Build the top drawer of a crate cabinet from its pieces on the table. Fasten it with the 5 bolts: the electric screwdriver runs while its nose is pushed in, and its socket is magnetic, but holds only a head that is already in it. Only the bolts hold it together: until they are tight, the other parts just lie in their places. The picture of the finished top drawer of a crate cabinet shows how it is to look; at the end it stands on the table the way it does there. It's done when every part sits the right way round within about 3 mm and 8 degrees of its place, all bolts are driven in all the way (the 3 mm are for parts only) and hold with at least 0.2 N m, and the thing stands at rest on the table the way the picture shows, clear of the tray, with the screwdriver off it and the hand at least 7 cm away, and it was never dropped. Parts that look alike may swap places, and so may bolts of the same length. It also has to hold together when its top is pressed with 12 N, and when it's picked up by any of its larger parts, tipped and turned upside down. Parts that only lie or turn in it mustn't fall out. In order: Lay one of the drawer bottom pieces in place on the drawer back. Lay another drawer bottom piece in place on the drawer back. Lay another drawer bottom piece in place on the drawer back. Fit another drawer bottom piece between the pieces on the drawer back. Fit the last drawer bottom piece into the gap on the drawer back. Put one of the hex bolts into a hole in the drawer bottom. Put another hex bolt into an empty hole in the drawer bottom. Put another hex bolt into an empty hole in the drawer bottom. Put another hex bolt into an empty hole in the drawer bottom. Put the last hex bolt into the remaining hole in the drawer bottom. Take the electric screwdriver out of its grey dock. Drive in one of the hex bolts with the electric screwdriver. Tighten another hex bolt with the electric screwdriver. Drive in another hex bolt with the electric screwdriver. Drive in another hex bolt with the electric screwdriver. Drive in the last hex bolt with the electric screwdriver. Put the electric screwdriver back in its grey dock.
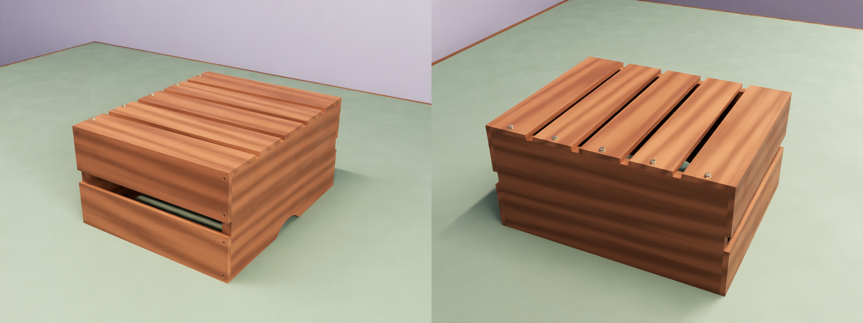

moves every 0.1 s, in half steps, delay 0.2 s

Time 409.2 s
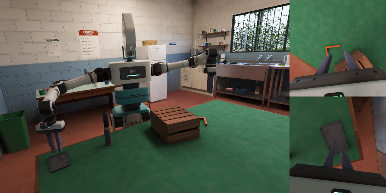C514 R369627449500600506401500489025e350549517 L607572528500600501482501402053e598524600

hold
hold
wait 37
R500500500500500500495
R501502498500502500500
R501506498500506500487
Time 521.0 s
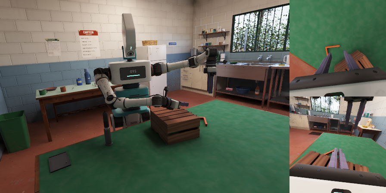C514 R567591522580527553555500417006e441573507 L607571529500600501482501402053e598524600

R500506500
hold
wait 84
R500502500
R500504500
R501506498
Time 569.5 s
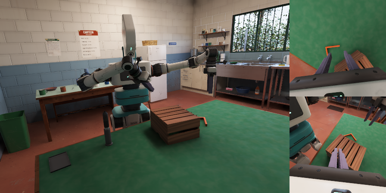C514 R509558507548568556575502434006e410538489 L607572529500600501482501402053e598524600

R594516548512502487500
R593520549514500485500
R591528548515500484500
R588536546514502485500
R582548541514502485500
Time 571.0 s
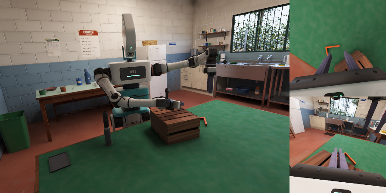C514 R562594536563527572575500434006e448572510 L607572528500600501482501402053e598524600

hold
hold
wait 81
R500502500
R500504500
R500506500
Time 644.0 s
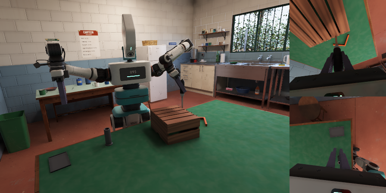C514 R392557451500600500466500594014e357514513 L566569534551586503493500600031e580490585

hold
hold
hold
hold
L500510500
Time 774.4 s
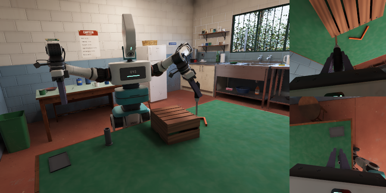C514 R392557451500600500466500594014e356514513 L580567494551586503494500600031e572498562

L412468484516552519500e480488493
L395478484516556519500
L389484485513556520500
L388490486511554518500e477496480
L390492487508552516500
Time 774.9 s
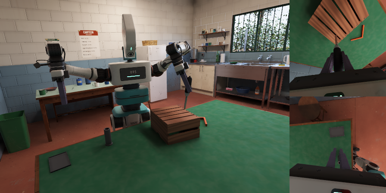C514 R392557451500600500466500594014e357514513 L562557491537593497533490594031e568495561

L390494487506550515500
L390496487504550515500
L390498487504550515500e472502477
L390498490502550514500
L388498489499550512500
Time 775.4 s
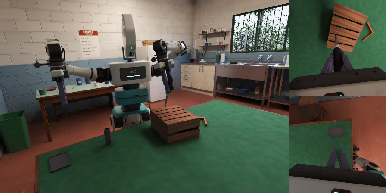C514 R392557451500600500466500594014e357514513 L531556487519598490575492566031e562495554

L388498489496550512500e464508475
L386500489496548512500
L387500491494548511500
L387500491492550511500e459510474
L387502491492550511500
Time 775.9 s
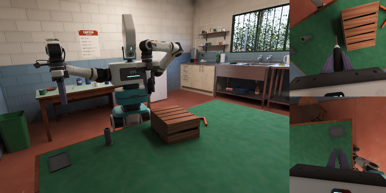C514 R392557451500600500466500594014e357514513 L500556484502599484597502524031e552497547

L387502491490550510500
L388502489487550510500e455516476
L388504489484552508500
L389506492481552508500
L389510492481552508500e454524481
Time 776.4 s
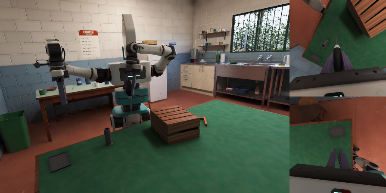C514 R392557451500600500466500594014e357514513 L469557481484596479596511476031e539501540

L393516490478554509500
L400522487474556508500
L417534488475550506500
L444550491479538504500e490538487
L471556496486522505500
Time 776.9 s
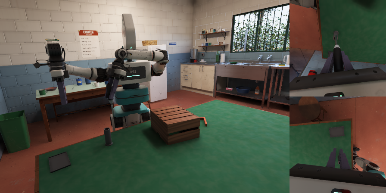C514 R392557451500600500466500594014e356514513 L439561478465590474571507430031e526509534

L491546498493510502500
L501530498
L503512500
hold
hold
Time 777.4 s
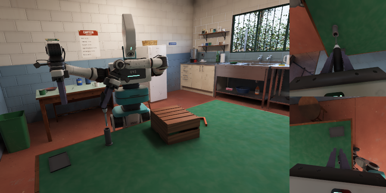C514 R392557451500600500466500594014e357514513 L430573477458586472555500417031e525517531

hold
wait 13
L499500502
L497504500
L497508500
L498510499
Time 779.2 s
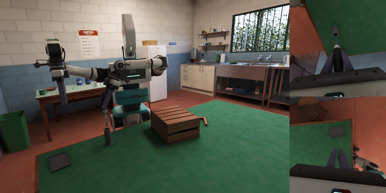C514 R392557451500600500466500594014e356514513 L430573477458586472555500417031e525517531

L498512499
L500514500
L500522500e500504500
L502534501
L500544500
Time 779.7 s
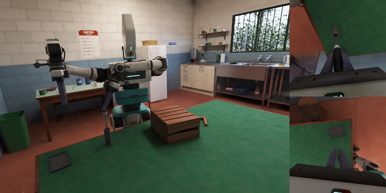C514 R392557451500600500466500594014e356514513 L430577477458586472555500417031e525519531

L501552498
L500558500
L500558500
L502550501e498520496
L502538501
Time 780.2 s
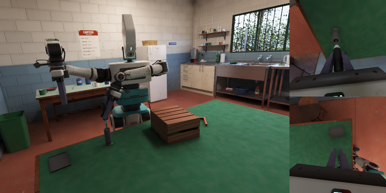C514 R392557451500600500466500594014e357514513 L430591477458586472555500417031e525525530

L502526501
L500522500
L500516500
L499512502
L500506500
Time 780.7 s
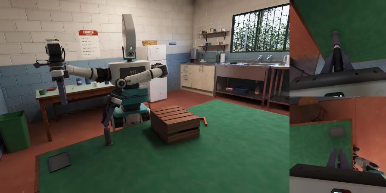C514 R392557451500600500466500594014e357514513 L430600477458586472555500417031e525530529

L500502500
hold
hold
hold
L500500500500500500521
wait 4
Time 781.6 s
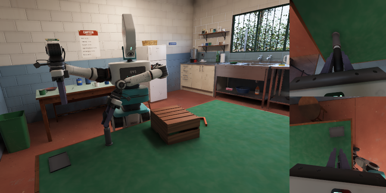C514 R392557451500600500466500594014e357514513 L430602477458586472555500417031e525531529

hold
L500498500
L500484500
L500468500
L502450501e502470504
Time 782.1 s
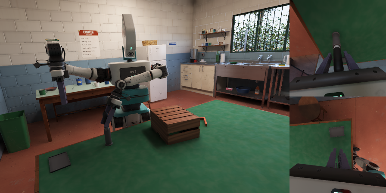C514 R392557451500600500466500594014e357514513 L430601477458586472555500417052e525531529

L500436503
L500428500
L498428499
L498430499
L500432500e495464506
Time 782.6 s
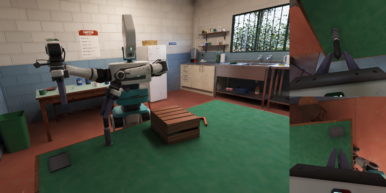C514 R392557451500600500466500594014e357514513 L430585477458586472555500417052e525524530

L500446500
L500462500
L498480499
hold
hold
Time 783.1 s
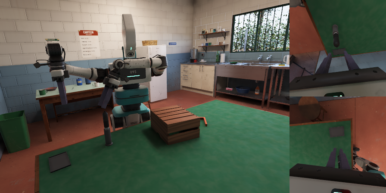C514 R392557451500600500466500594014e357514513 L430571477458586472555500417052e524516532

hold
hold
hold
hold
hold
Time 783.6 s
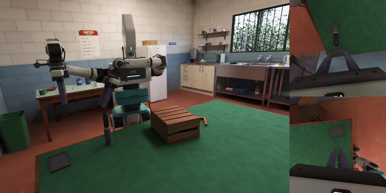C514 R392557451500600500466500594014e357514513 L430571477458586472555500417052e524516532

hold
hold
hold
hold
hold
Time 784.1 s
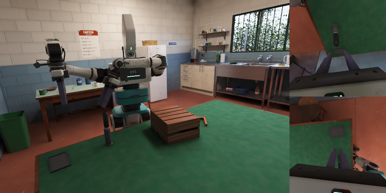C514 R392557451500600500466500594014e357514513 L430571477458586472555500417052e524516532

done
